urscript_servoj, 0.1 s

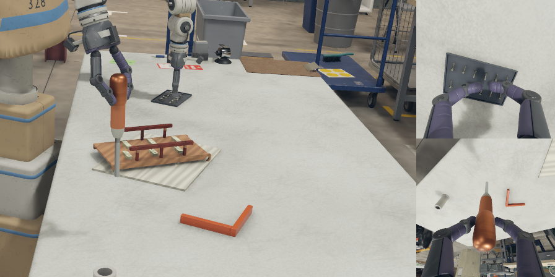R joints 122 48 -121 52 -73 13 19, 539 -556 312, 41 -10 -91, 24 97 0, 29, tips 0 -24 145, 0 22 145. L joints 93 46 -124 89 -57 1 -124, 395 383 31, 0 0 -100, 22 -97 0, 9, tips 0 13 130, 0 -13 130. Torso joints 501. Base. Camera 999 -1784 739, -20 91 -36, 96 25 9
servoj([2.1374, 0.8396, -2.1041, 0.9086, -1.2694, 0.2300, 0.3235]) # right
rq_move(196) # right
set_thumb([0.000, -0.024, 0.145]) # right
set_index([0.000, 0.022, 0.145]) # right
servoj([1.6201, 0.8004, -2.1601, 1.5519, -0.9983, 0.0252, -2.1615]) # left
rq_move(236) # left
set_thumb([0.000, 0.013, 0.130]) # left
set_index([0.000, -0.013, 0.130]) # left
set_torso([0.501])
set_base([0.000, 0.000, 0.0000])

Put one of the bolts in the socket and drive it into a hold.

servoj([2.1393, 0.8392, -2.1043, 0.9078, -1.2713, 0.2312, 0.3225]) # right
rq_move(227) # right
set_thumb([0.000, -0.001, 0.137]) # right
set_index([0.000, -0.012, 0.128]) # right
servoj([1.6063, 0.7976, -2.1623, 1.5434, -0.9866, 0.0206, -2.1656]) # left
set_base([0.000, 0.000, 0.0001])
